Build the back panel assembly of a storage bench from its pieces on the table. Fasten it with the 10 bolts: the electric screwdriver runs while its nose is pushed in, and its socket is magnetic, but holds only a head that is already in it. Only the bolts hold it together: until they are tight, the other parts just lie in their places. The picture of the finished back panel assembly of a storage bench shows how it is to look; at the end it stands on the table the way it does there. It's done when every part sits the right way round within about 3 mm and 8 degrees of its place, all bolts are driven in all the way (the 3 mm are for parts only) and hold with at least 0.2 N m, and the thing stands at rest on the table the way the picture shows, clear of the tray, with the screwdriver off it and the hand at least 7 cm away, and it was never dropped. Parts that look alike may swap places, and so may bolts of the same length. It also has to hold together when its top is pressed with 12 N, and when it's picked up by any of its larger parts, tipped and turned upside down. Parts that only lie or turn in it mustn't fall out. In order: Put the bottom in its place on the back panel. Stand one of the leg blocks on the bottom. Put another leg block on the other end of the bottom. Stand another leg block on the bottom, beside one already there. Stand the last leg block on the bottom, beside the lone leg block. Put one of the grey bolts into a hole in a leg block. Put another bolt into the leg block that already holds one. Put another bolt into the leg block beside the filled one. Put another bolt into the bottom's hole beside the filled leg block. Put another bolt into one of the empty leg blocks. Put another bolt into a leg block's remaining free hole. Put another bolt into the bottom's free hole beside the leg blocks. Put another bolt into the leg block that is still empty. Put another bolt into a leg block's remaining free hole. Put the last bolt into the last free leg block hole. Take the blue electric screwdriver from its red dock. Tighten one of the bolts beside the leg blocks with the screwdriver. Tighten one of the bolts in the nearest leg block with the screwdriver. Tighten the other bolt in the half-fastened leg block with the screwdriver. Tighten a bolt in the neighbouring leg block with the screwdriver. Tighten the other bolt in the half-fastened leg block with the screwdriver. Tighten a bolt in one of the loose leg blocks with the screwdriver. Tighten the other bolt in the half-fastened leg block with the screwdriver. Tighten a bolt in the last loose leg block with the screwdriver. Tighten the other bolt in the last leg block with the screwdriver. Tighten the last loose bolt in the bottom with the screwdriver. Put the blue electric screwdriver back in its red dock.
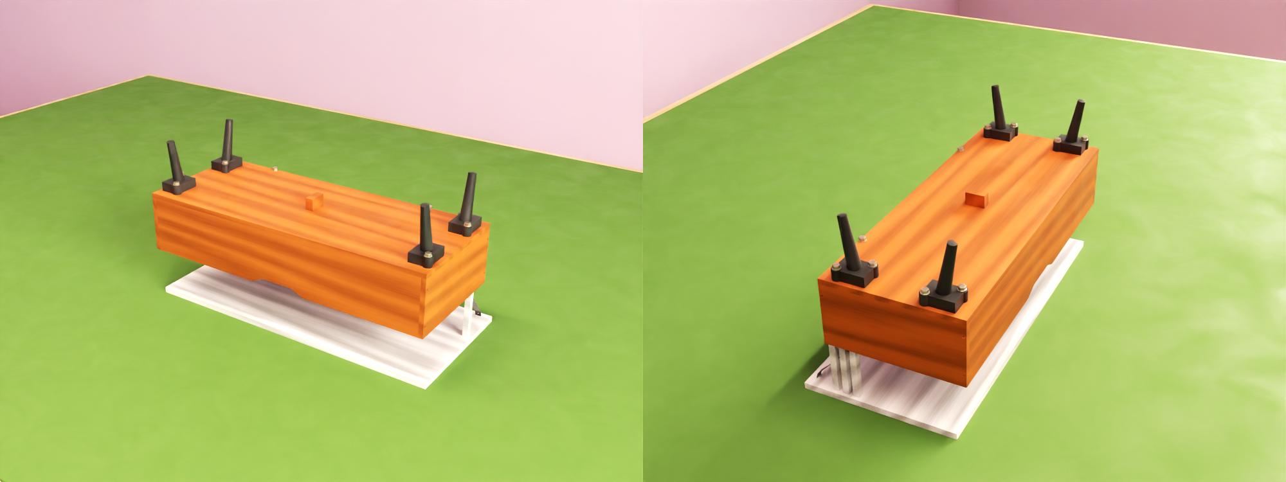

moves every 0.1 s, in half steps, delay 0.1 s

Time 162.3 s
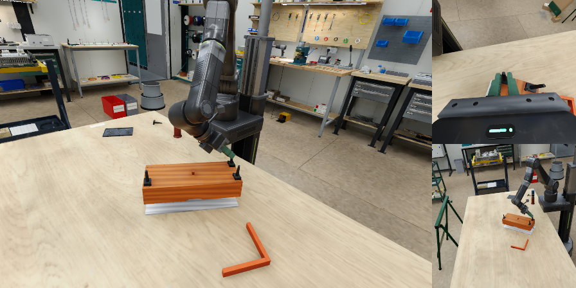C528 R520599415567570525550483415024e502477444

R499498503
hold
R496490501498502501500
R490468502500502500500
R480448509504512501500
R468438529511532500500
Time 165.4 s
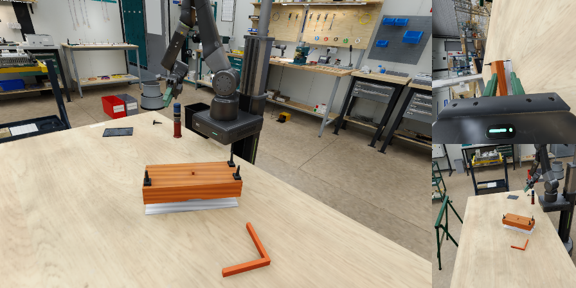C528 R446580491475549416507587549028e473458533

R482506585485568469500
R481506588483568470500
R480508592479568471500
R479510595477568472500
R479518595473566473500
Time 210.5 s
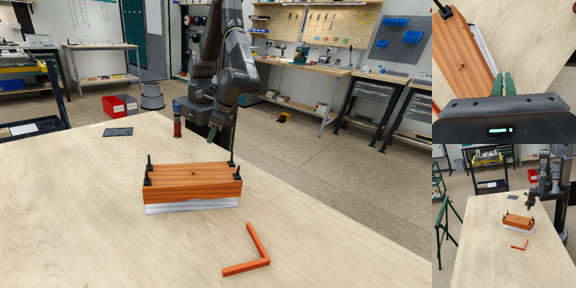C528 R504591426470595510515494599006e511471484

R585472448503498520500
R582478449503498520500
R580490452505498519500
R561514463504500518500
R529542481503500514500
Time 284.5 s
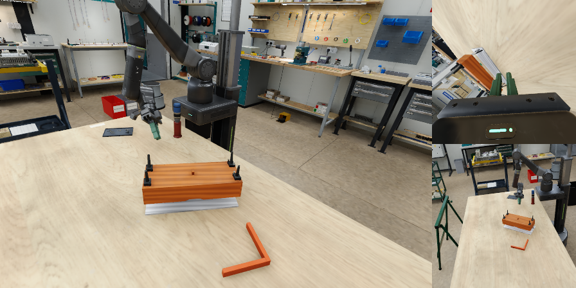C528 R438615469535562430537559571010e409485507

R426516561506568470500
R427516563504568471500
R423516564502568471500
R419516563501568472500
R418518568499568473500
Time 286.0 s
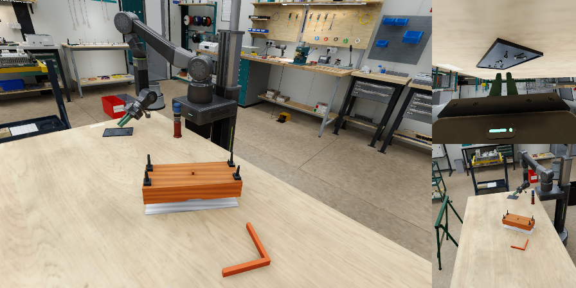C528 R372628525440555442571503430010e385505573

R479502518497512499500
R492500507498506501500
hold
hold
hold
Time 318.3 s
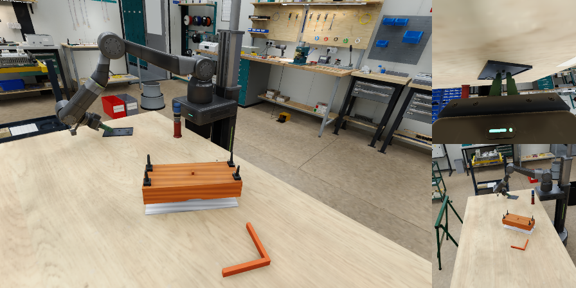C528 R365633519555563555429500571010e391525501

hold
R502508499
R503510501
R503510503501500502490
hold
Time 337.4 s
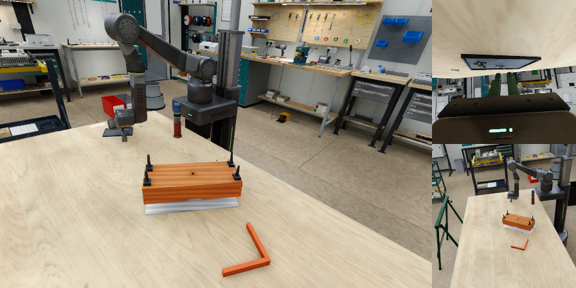C528 R374629520452555568418499443013e411507484

R509486514470530498500
R513484519463546497500
R515486524460558495500
R518488525462564495500
R518492527467568491500
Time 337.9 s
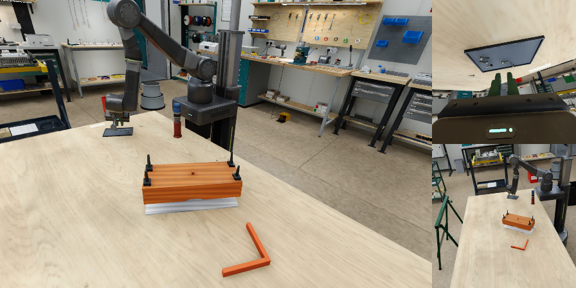C528 R377625525483578560401489487013e410492496

R519496529473572489500
R520500531481572488500
R522502532490574484500
R523502534497574480500
R521502535502572476500
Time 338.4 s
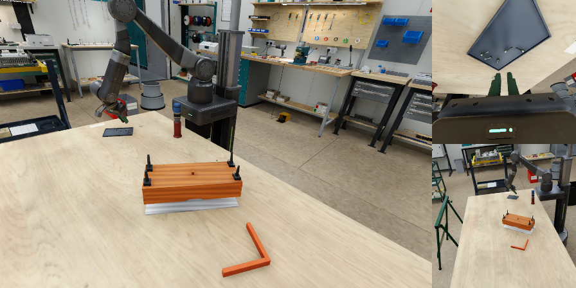C528 R381625533525586544412502548013e404490508

R520502533508572474500
R518504527515570471500
R517508524523564468500
R518514521526558467500
R516514515525548470500
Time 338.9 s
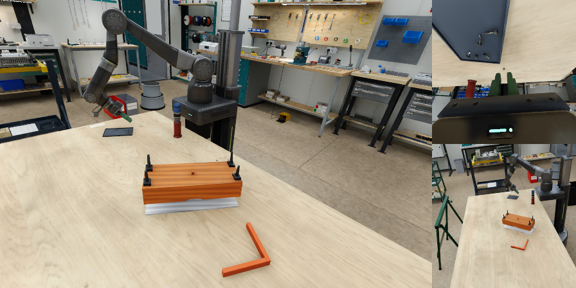C528 R386627541569569523461508592013e390502522

R512510510520534478500
R508506505514520484500
hold
hold
hold
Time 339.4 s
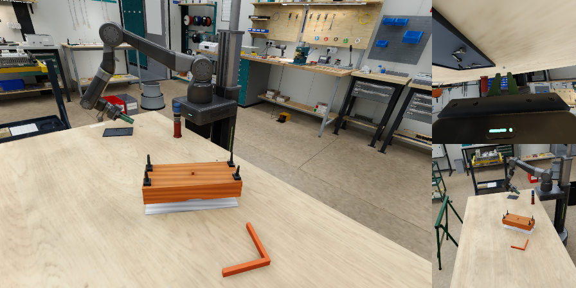C528 R388630543582555514483500599013e382515528

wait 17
R503500501
R518502504500494500500
R539506507500488500500
R545512507501486502500
R539518507501488502500
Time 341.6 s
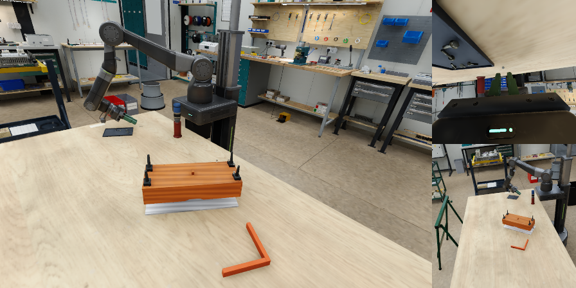C528 R393631544582555519477500597013e383514527

R524518506500492500500
R510512503
R504508501
R504506499
R502504499
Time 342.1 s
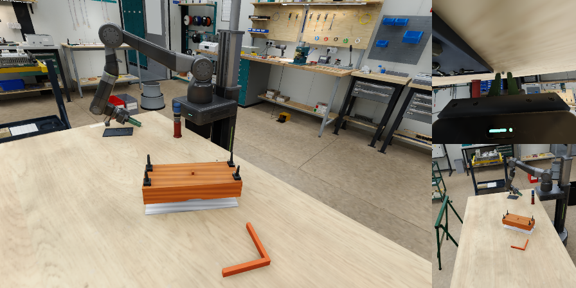C528 R397635545581555523473500596013e383517524

R502504499
hold
hold
R502504499501500502487
hold
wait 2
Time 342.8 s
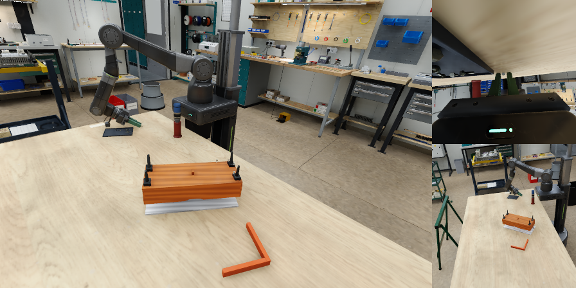C528 R397635544581555523473500596006e383517524

hold
hold
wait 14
R504492492494498502500
R510474480488494502500
R519462453477488502500
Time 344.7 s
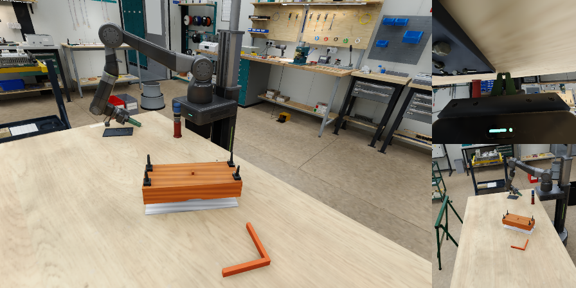C528 R397633542580556522471504596006e385514523

R530466423465482502500
R534470407456476501500
R537472402454474502500
R536472400453474504500
R535472398453472504500
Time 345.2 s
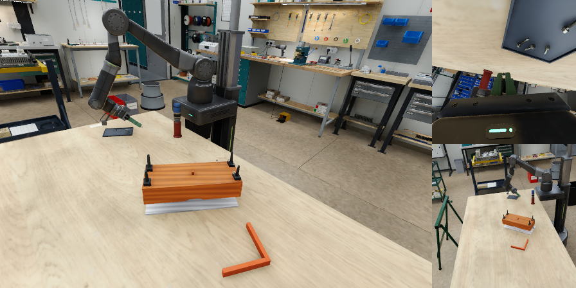C528 R406625518574565516450537578006e397500509

R534472399455470506500
R534472399455470506500
R536470400455470506500
R534468400458468507500
R534466400458468509500
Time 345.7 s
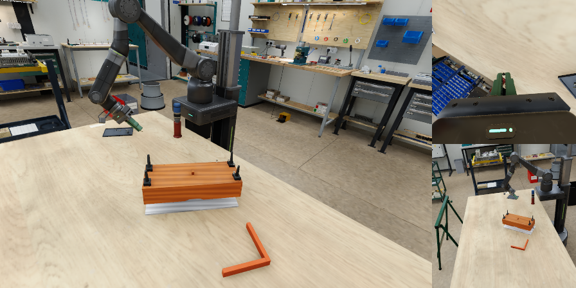C528 R414618493567574509431558544006e410490499

R534468400458468509500
R535470402458466509500
R532472401459464511500
R532470401462464512500
R534468400462464512500
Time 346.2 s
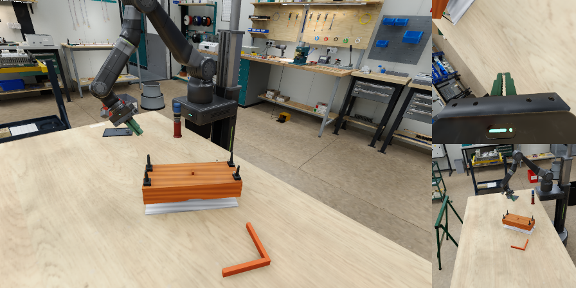C528 R424609463557582500418557491006e430480489

R535468402462464512500
R535470402462462514500
R532472401465462515500
R530472402466462517500
R530470402468462516500
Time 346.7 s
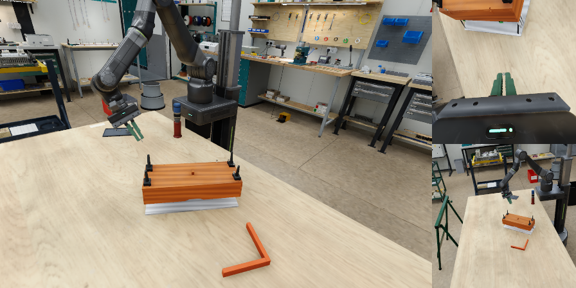C528 R434601435548587490424535445006e444475484

R530468402468460516500
R533468403468460518500
R534470405471462519500
R533482420474468516500
R530502440481476511500
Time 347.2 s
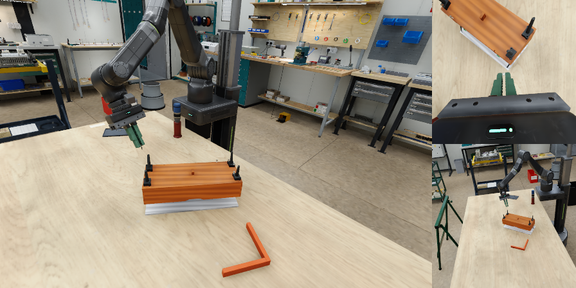C528 R443593409539590482447506416006e456476478

R524520461489486506500
R519530482
R511526496498500501500
R505514502
R501506502
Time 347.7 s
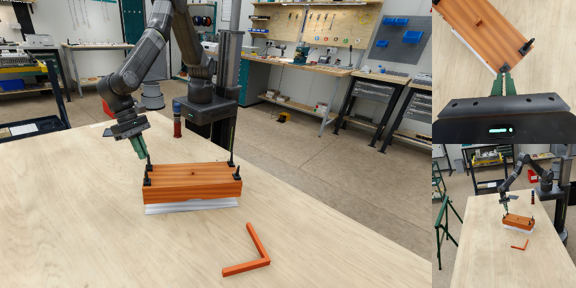C528 R447599403537591480452500412006e458480474

R499504503
R499504503
R499504504
R499502504
R499500504
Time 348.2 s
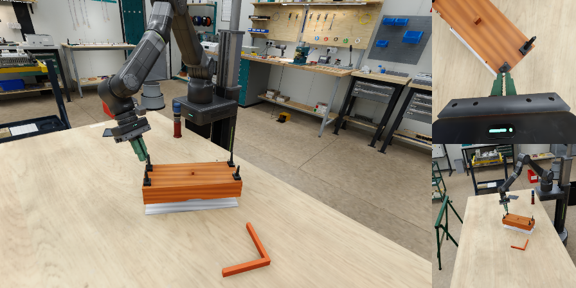C528 R447601404537591479452500412006e458481473

hold
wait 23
R501502502
R503504503
R503506503
R501506504
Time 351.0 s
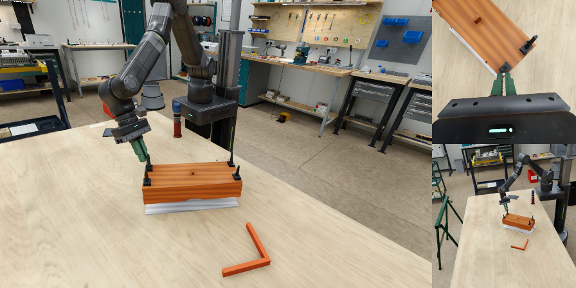C528 R447602404537591480452500412006e458481473

R501504502
R501502502
R499504503
R499506503
hold
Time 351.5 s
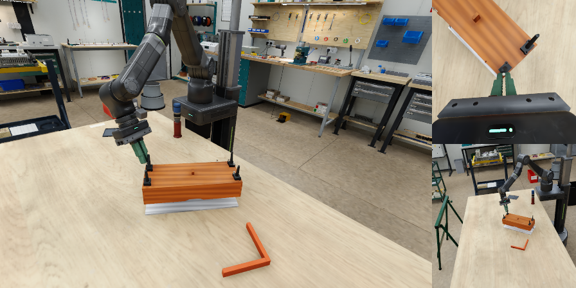C528 R447604404537591480452500412006e457483472

hold
hold
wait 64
R501500502
hold
R501500502
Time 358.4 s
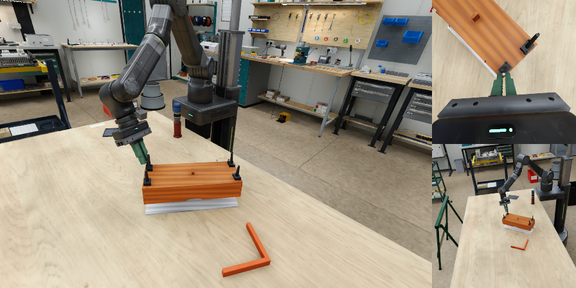C528 R447604404537591480452500412006e457483472

R501500502500500500514
R501500502500500500504
R499498503
R493482509500502500500
R483460519502504499500
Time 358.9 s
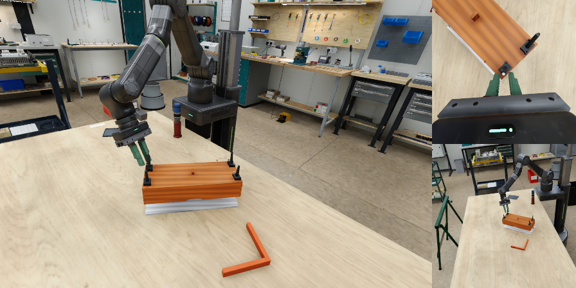C528 R447604404537591480452500412020e457483472

R471466542512518493500
R457490571522536486500
R448512587529548481500
R445518590533554480500
R445522590537556480500
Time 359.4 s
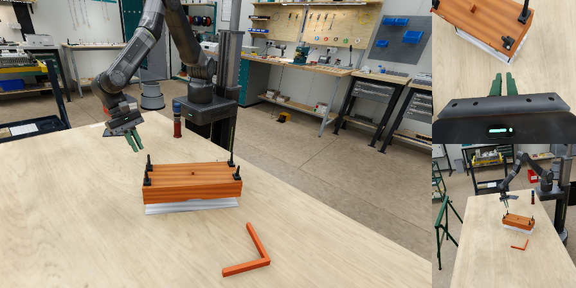C528 R437601419542589484430521432010e451478478

R448520591537556480500
R450518590535556479500
R450518592535556479500
R450520590535558479500
R450520590535558479500
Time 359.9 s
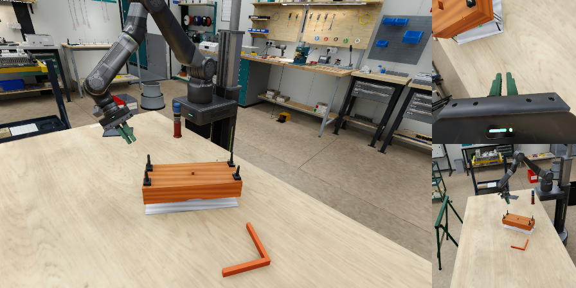C528 R422607444552584488415551489010e435480485

R447520589534558477500
R445520590534558477500
R447520589534558477500
R448518587532558476500
R448516585531558474500
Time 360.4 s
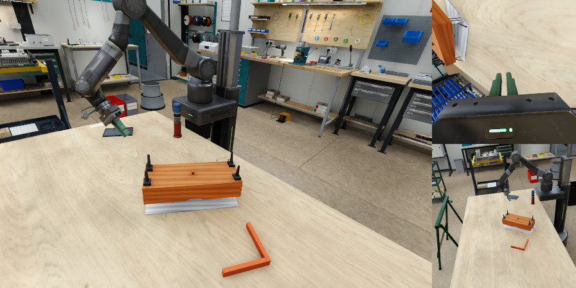C528 R407613468562576482440562551010e416486496

R448516585531558474500
R448518585529558475500
R450518584527556475500
R449518582527556473500
R448520580526554472500
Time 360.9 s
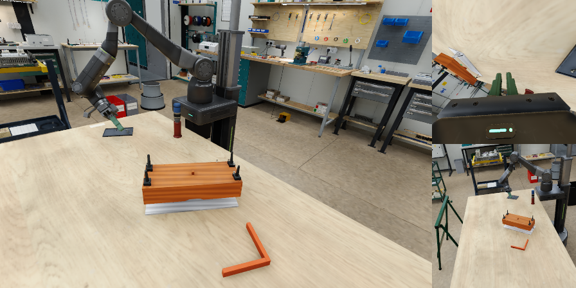C528 R392618491566567465494551586010e398494514

R447520583524552472500
R448518585522552473500
R448518585520552474500
R446522586520550474500
R447524583518548474500
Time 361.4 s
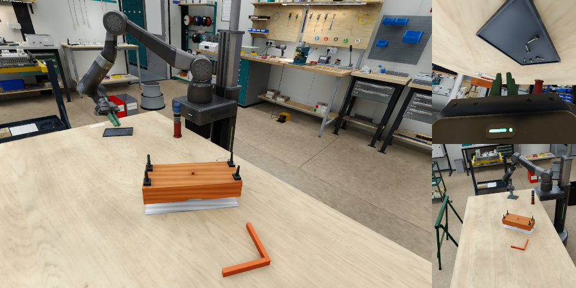C528 R375624517560558445553523581010e383506542

R448520580516544475500
R453516570515538477500
R462512559511530483500
R474508539507522489500
R485504523504512494500
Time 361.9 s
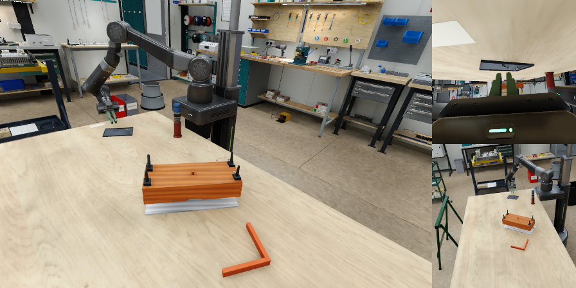C528 R364628534551555433578503562010e380514557

R493504509
R499500503502502499500
hold
hold
hold
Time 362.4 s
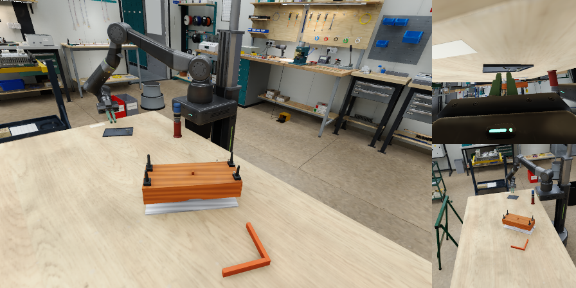C528 R362629536549555432581500559010e379516560

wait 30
R505500496
R514502484
R521504471
R528508465498502501500
R525512470
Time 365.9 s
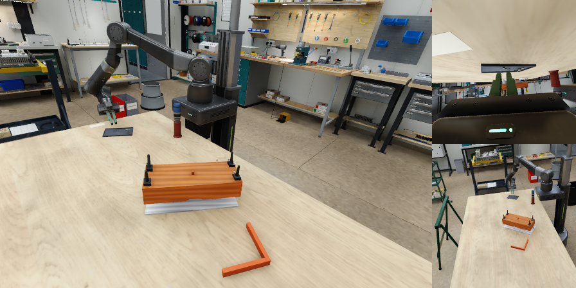C528 R366630531549555432581500558010e379515557

R517514483
R508514493
R503510497
R502504499
R502502499
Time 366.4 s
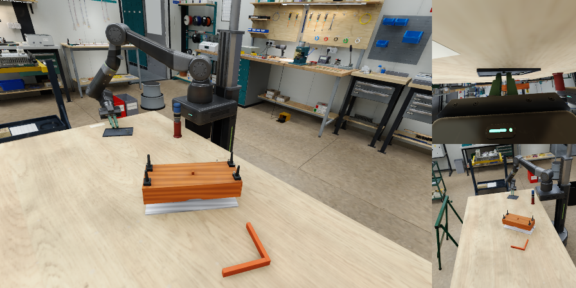C528 R368633528549554432581500558010e379517555

R502504499
hold
R502502499
R502500499500500500490
hold
hold
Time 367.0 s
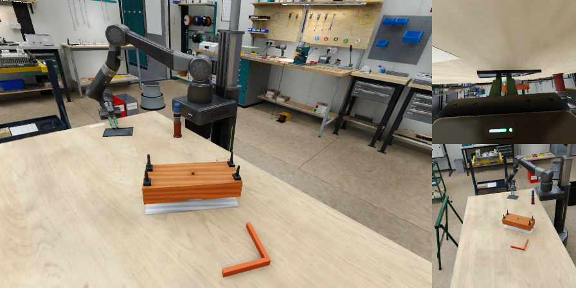C528 R368634528549554431581500558010e378518555

hold
hold
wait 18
R506488498501500502500
R509464495504500505500
R516448479505498509500
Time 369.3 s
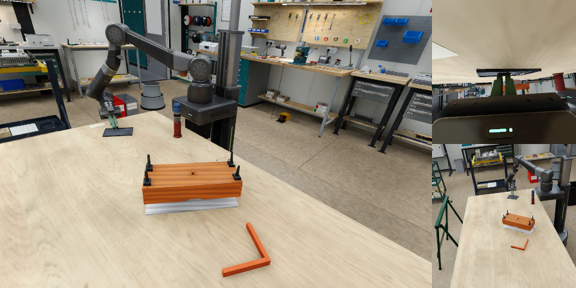C528 R368631527548556432581501558006e380514555

R531446455510498516500
R545454435513498519500
R553464423514496521500
R556474418514496521500
R556476418514496521500
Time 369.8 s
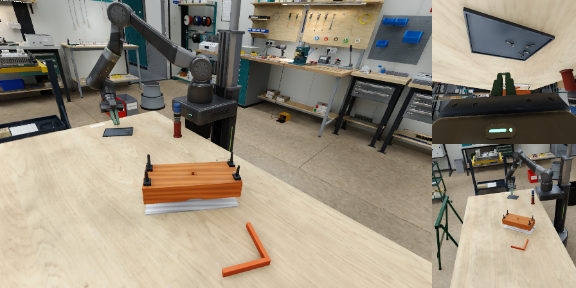C528 R380620510539570440579508561006e392492539

R556474420514496521500
R559474421514496521500
R558476419514498521500
R556478420514496521500
R556478420514496521500
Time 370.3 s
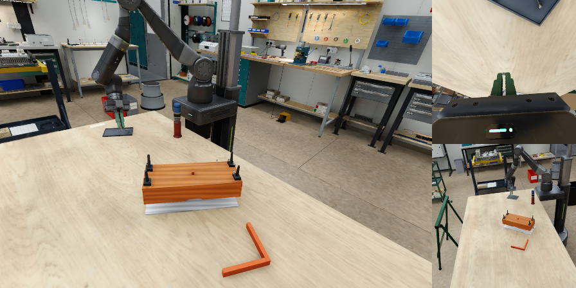C528 R393615490527583451575514564006e406478522

R559478421516496520500
R559476421515496518500
R559476421515496518500
R557476422516494520500
R557474422514494521500
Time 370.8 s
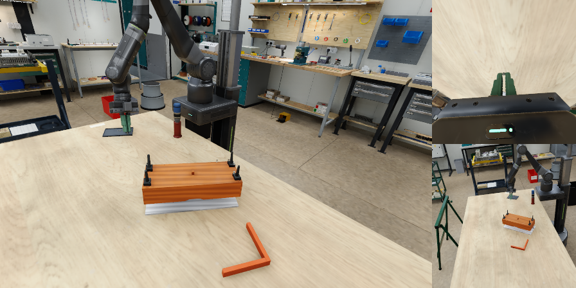C528 R411608466511593466569517571006e436466502

R555472423513496519500
R553472423515496518500
R552474422516496520500
R555476423516496520500
R555476423517496517500
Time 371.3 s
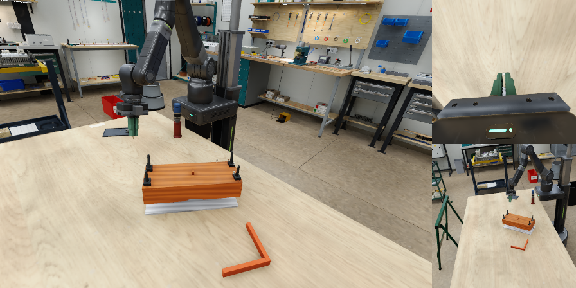C528 R426601444495598481562518576006e459464491

R552472422517496517500
R552472422515496518500
R554472421515494518500
R554470421517494517500
R554470421518496515500
